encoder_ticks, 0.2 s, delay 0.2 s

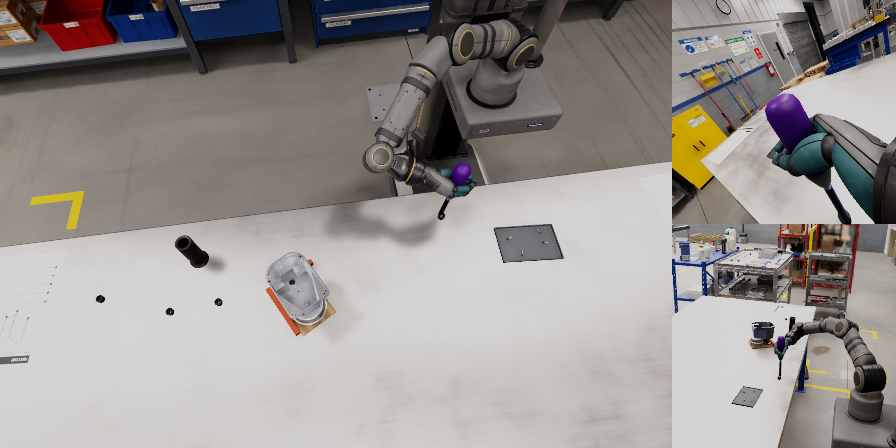R joints 68 60 32 61 39 99 -35, 436 -209 153, -28 91 -30, 96 28 -6, 0, tips 13 39 103, 18 53 103, 3 41 103. Torso joints 431. Base. Camera 883 -536 870, -46 1 -89, 11 99 -4
2825,2727,2408,2743,2495,3171,1645,0,13,39,103,18,53,103,3,41,103,431,0,0,2048

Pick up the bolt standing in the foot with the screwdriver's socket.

2904,2623,2415,2940,2581,2997,1609,0,12,43,101,17,52,103,4,39,103,431,0,0,2048
